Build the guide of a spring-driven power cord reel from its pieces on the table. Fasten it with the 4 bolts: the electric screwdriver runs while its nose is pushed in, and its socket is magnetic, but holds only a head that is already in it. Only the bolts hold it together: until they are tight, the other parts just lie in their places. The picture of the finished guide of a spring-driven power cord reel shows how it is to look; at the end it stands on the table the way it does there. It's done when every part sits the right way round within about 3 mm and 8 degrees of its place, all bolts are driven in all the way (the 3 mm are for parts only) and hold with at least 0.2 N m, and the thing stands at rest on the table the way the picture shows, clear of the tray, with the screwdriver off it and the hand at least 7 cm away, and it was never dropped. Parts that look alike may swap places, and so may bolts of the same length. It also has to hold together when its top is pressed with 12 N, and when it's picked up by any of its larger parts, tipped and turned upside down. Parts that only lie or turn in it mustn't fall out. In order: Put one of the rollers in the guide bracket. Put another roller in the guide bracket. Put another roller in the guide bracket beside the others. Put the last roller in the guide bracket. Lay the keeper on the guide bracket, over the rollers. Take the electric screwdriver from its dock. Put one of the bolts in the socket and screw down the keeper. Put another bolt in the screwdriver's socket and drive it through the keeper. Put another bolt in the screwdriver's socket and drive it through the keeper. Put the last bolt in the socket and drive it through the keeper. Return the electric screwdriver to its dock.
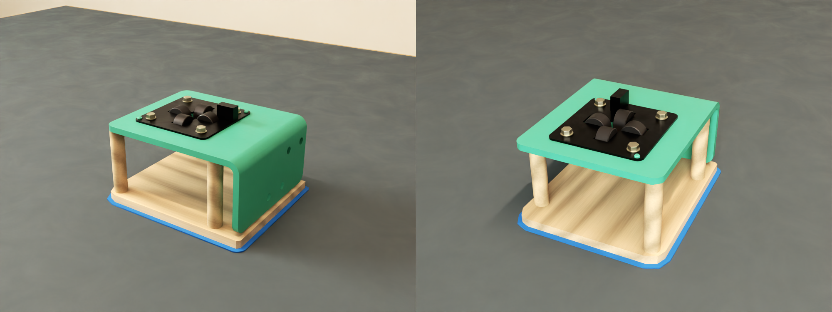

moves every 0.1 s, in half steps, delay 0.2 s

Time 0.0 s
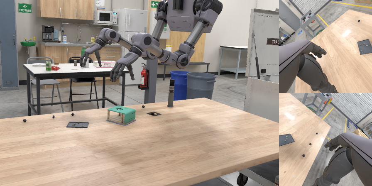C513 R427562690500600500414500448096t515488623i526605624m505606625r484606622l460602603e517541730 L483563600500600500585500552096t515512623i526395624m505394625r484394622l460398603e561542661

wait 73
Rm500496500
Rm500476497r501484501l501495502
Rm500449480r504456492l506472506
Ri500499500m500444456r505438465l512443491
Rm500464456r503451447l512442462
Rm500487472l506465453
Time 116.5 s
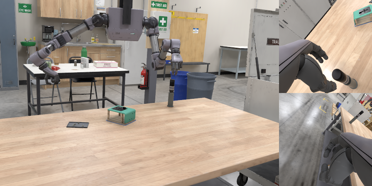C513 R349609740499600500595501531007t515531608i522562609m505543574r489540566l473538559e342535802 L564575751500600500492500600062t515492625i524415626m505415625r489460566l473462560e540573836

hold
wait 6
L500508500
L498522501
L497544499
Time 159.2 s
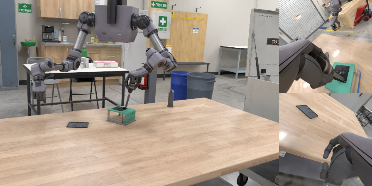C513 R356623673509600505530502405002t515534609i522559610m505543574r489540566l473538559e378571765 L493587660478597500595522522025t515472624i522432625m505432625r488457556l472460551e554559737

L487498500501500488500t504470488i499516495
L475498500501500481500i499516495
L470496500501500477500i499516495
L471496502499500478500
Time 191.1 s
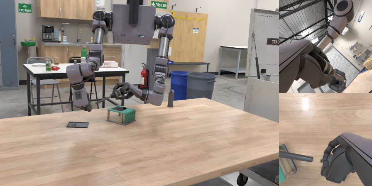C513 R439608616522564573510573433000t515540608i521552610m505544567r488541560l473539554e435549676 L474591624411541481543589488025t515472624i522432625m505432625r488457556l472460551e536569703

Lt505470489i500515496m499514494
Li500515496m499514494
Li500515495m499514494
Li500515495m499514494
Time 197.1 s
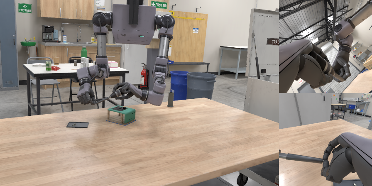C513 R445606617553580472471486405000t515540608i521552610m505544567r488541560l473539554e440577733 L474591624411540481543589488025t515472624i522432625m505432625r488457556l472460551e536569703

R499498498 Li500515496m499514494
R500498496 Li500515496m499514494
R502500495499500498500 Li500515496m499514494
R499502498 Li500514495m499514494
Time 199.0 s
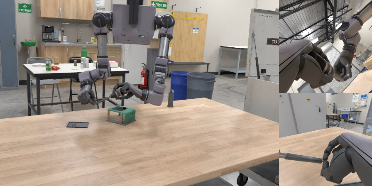C513 R444606616554576463466479408000t515539608i521553610m505544567r488541560l473539554e441577736 L474591624411541481543589488025t515472624i522432625m505432625r488457556l472460551e536569703

Rt500493500i501507500m500500502r500500502l500500502 Li500514496m499514494
Rt500493500i501508500m500499505r500499504l500499503 Li500514496m499514494
Rt500496500r500499505l500499504 Li500514496m499514494
Rt500498500m500499505r500499504l500499503 Li500514496m499514494
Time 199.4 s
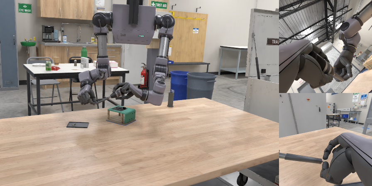C513 R444606616554576463466479408002t515534608i522558610m505544568r488541560l473539555e441577736 L474591624411541481543589488025t515472624i522432625m505432625r488457556l472460551e536569703

Rm500500503l500500502 Li500514496m499514494
Li500514496m499514494
Rr500500501l500500501 Li500514496m499514494
Li500514496m499514494
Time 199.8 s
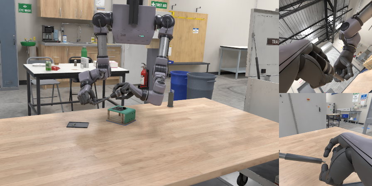C513 R444606616554576463466479408007t515531608i522562610m505543574r489540565l473538559e441577736 L474591624411541481543589488025t515472624i522432625m505432625r488457556l472460551e536569703

R495500498 Li500514496m499514494
R490504498 Li500514496m499514494
R485508497 Li500514496m499514494
R482510496 Li500514496m499514494
R486506496 Lt505470488i500514496m499514494
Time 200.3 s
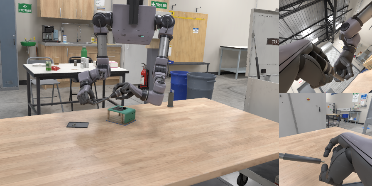C513 R443606616554576463466479408007t515531608i522562610m505543574r489540566l473538560e439577736 L474591624411541481543589488025t515472624i522432625m505432625r488457556l472460551e536569703

Li500514496m499514494
Li500514496m499514494
R500500500 Li500515496m499514494
Lt503470489i500515496m499514494
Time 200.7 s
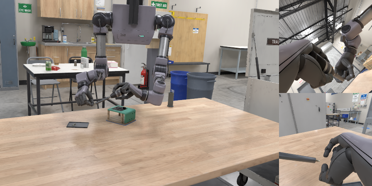C513 R441607615554576463466479408007t515531608i522562610m505543574r489540566l473538560e437577736 L474591624411541481543589488025t516472624i522432625m505432625r488457556l472460551e536569703

Li500515496m499514494
Li500515495m499514494
Li500515495m499514494
Li500514495m499514494
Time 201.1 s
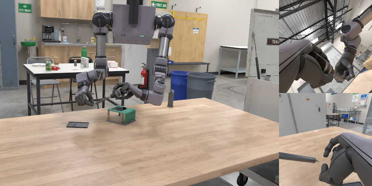C513 R441607615554576463466479408007t515531608i522562610m505543574r489540566l473538560e436577736 L474591624411541481543589488025t515472624i522432625m505432625r488457556l472460551e536569703

Li500514496m499514494
Li500514496m499514494
Li500514496m499514494
Li500515496m499514494
R499500498t500503500i500497500 L502498499i500515496m499514494
R496502497t500501499i500498499 L507496501i500515496m499514494
R488504499501502502500t501504498i500496498m500500498r500500498l500500498 L514492501i500514495m499514494
R479508502502504504500t501506497i500495497m500500497r500500497 L527488504501498497500i500514495m499514494
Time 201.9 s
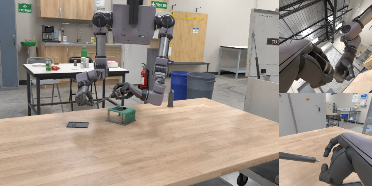C513 R441608615554576463466479408006t515532608i522561610m505543574r489540566l473538560e436577736 L474590624411541481543589488025t515472624i522432625m505432625r488457556l472460551e536569703

R465514507506510506500t501506498i500495498m500500497l500500497 L544486506502496492500i500514496m499514494
R448520514510520511500m500500497r500500497 L565486511505494484500i500514496m499514494
R433526522514528513500t500503500i500498500m500500497r500500497l500500498 L580484514508490477500t503470488i500514496m499514494
R426530530517534516500t499496503i500503503m500500503r500500502l500500502 L592484515513486473500i500515496m499514494
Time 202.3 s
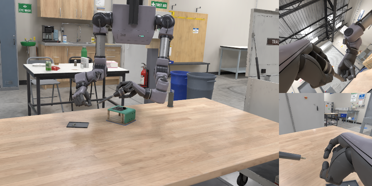C513 R434610616549579463462481410000t516538606i522556607m505544571r489540563l473538557e434577737 L481588625413545480547588490025t515472624i522432625m505432625r488457556l472460551e542572708

R418534534521538518500m500500505r500500504l500500503 L599484516515484469500i500515496m499514494
R418534532524540519500 L601484516514484467500i500514496m499514494
R415534531525540516500r500500502 L604486517514484467500i500514496m499514494
R415534531525540514500 L601488516517484468500i500514496m499514494
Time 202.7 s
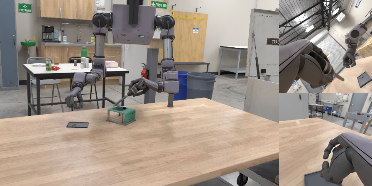C513 R418617623531588464443487419001t516535608i522558609m505543573r489540565l473538559e431577740 L502586628427564477565576503025t515472624i522432625m505432625r488457556l472460551e557574718

R413534532527540513500 L601488516520482469500i500514496m499514494
R416530529527538513500 L599488511519484472500i500514496m499514494
R416528526528538510500 L600488510521484471500i500514496m499514494
R423526525526536507500 L602488514521484471500i500514496m499514494
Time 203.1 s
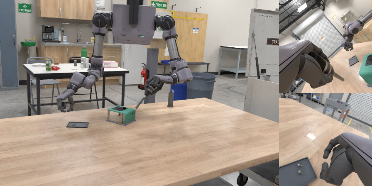C513 R399624630514596475423495437002t515534609i522558610m505544574r489540566l473538559e425577738 L524584632446582479579557521025t515472624i522432625m505432625r488457556l472460551e575570724

R435522523521530505500 L597490517522484473500i500514496m499514494
R453518518515520503500 L589490514521486475500i500514496m499514494
R473510510510512502500 L574490508518488479500i500514496m499514494
R488504502 L555492505514490484500i500514496m499514494
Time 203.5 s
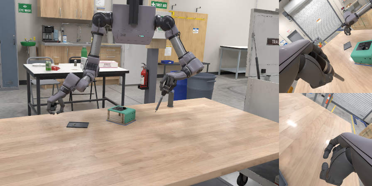C513 R384629636506599489410500456002t515534609i522558610m505544574r489540566l473538559e418576732 L546582635466593488585536538025t515472624i522432625m505432625r488457556l472460551e593561727

L532494506509494491500i500514496m499514494
R498500501 L514498504i500514496m499514494
L504498500i500514496m499514494
Li500514496m499514494
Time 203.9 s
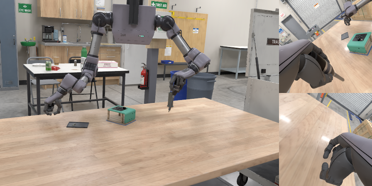C513 R381630637505600492409501459002t515534609i522558610m505544574r489540566l473538559e418576731 L557581637476597494586523546025t515472624i522432625m505432625r488457556l472460551e599557727

Li500514496m499514494
Li500514496m499514494
Li500514496m499514494 B498498496
L500498500i500514496m499514494 B493491485
Li500514496m499514494 B486482469
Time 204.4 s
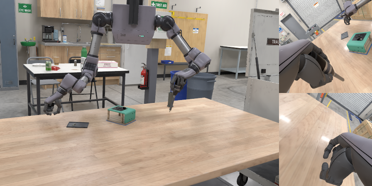C513 R381630637505600492409501459002t515534609i522558610m505544574r489540566l473538559e417576732 L557581637476597494586523546025t515472624i522432625m505432625r488457556l472460551e599557726

Li500514496m499514494 B478473454
Lt504470489i500514496m499514494 B472467442
Li500514496m499514494 B467462433
Li500514496m499514494 B465461429
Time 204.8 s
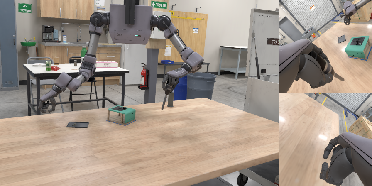C513 R362630655504600491405501469002t515534609i522558610m505544574r489540566l473538559e406576749 L537581637476597497590524536025t515472624i522432625m505432625r488457556l472460551e585557722

Li500514496m499514494 B465461429
Li500514496m499514494 B468464434
Li500514496m499514494 B473469444
Li500514496m499514494 B479475455
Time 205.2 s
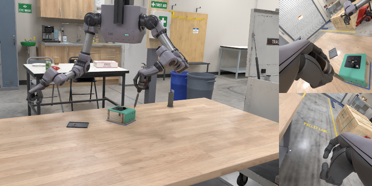C513 R329630699502600491401501489002t515534609i522558610m505544574r489540566l473538559e392576782 L496581646476597502596523517025t515472624i522432625m505432625r488457556l472460551e562557718

Li500514496m499514494 B487484471
Li500514496m499514494 B494493487
Li500514496m499514494
Li500514496m499514494
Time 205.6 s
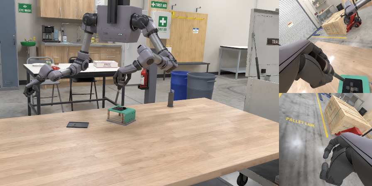C513 R315630727501600490400501501002t515534609i522558610m505544574r489540566l473538559e388576798 L475582654476597505597523506025t515472624i522432625m505432625r488457556l472460551e551557718

Li500514496m499514494
Li500514496m499514494
Li500514496m499514494
R502500499 Li500514496m499514494
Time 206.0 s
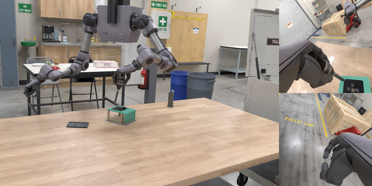C513 R316630726501600490400501500002t515534609i522558610m505544574r489540566l473538559e388576797 L476581653476597505597524506025t515472624i522432625m505432625r488457556l472460551e551557718

Li500514496m499514494
Li500514496m499514494
Li500514496m499514494
Li500514496m499514494
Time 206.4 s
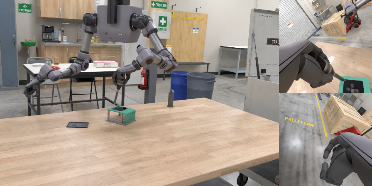C513 R316630726501600490400501501002t515534609i522558610m505544574r489540566l473538559e388576797 L476581653476597505597524506025t515472624i522432625m505432625r488457556l472460551e551557718

Li500514496m499514494
Li500514496m499514494
Li500514496m499514494
Li500514496m499514494
Li500514496m499514494
L498508501i500514496m499514494
L496520502i500514496m499514494
L495522503t505470488i500514496m499514494
L496516502i500514496m499514494
L500508500i500514496m499514494
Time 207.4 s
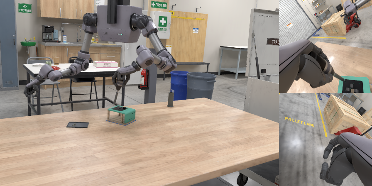C513 R316630726501600490400501501002t515534609i522558610m505544574r489540566l473538559e388576797 L475584654476597505597524506025t515472624i522432625m505432625r488457556l472460551e549559719

Li500515496m499514494
Lt503471488i500515496m499514494
L500498500i500515495m499514494
Li500515495m499514494
